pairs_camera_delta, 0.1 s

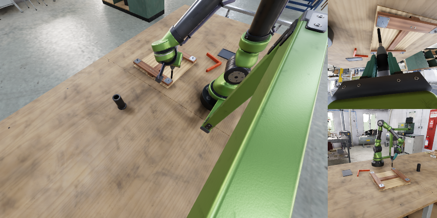R 42 -224 531, 20 -22 95, -95 -27 14, 32. Camera 527, 0 -47 -88

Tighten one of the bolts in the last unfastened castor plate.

position x=+0 y=+0 z=+0 rotation rx=+0.1 ry=+0.0 rz=-0.1 grip=-10
